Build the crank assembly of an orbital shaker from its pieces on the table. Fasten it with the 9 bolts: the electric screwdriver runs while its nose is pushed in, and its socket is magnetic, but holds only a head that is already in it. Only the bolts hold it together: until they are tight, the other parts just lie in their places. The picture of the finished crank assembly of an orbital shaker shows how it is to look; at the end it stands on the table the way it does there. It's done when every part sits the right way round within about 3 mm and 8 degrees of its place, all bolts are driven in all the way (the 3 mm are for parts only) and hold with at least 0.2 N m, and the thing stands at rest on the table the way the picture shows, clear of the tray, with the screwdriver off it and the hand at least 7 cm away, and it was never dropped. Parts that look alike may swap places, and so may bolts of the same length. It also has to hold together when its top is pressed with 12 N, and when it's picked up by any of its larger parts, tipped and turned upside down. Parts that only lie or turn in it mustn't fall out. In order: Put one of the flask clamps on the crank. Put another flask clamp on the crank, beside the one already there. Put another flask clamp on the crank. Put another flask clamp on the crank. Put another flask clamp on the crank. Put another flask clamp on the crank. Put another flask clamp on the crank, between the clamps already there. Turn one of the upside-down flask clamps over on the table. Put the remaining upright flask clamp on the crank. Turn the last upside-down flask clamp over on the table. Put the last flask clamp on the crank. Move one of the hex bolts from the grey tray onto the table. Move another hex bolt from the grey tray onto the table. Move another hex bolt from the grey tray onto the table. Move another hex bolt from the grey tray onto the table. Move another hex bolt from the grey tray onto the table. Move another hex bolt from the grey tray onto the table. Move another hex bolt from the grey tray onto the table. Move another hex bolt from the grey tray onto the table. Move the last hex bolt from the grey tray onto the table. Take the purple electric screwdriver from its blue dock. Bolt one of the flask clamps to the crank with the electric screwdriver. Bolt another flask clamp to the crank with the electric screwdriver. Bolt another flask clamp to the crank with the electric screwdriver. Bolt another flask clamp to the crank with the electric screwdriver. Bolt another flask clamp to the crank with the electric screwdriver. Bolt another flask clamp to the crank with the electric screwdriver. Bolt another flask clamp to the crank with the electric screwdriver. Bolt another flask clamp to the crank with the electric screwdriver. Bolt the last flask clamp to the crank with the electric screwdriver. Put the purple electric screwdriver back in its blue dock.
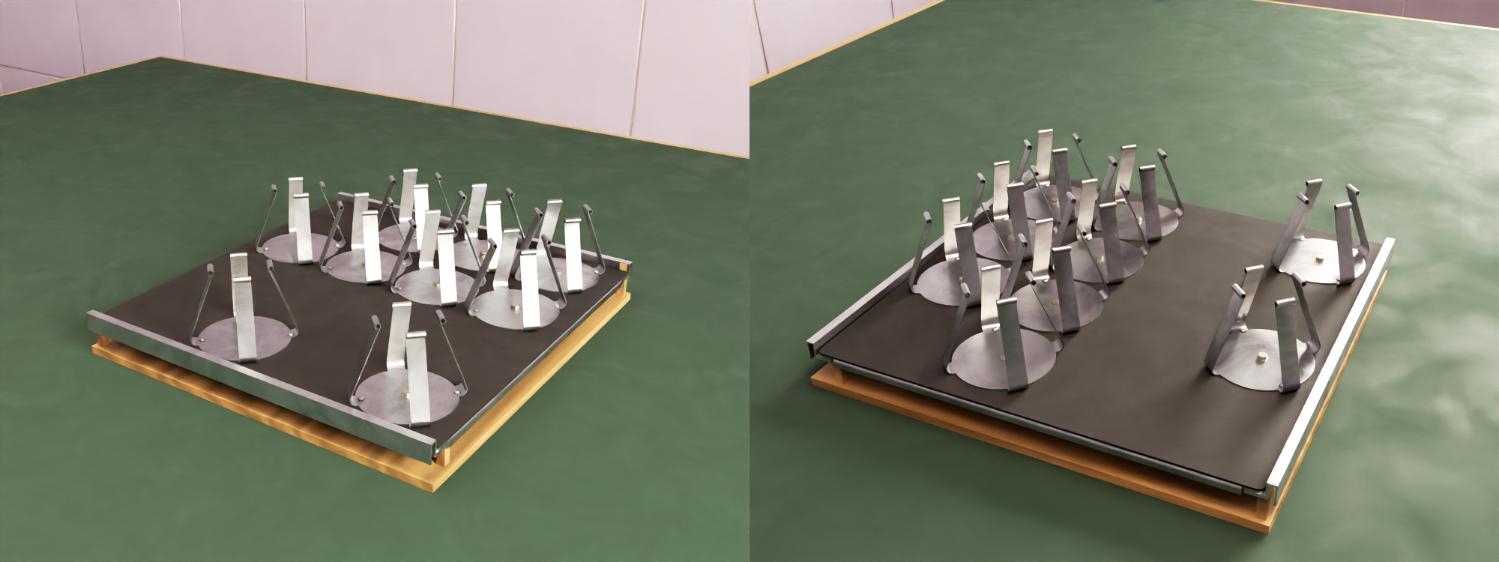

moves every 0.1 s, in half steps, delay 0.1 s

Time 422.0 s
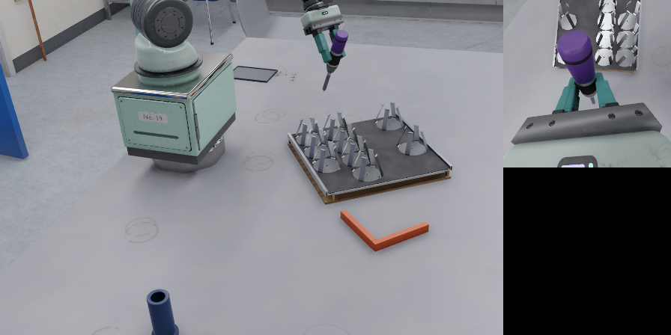C532 R546656624525581447410500457032e498542621

R507472387477532494500
R505472385475532494500
R503472385476534496500
R503470387476532496500
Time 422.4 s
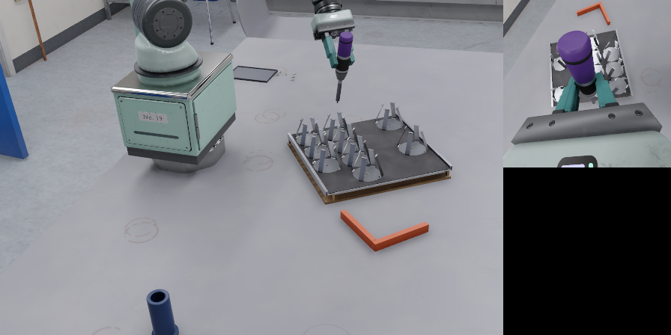C532 R549649598513568428402500482032e501542616

R505470389478532498500
R508476391478530500500
R508486395478530502500
R506506421482522501500
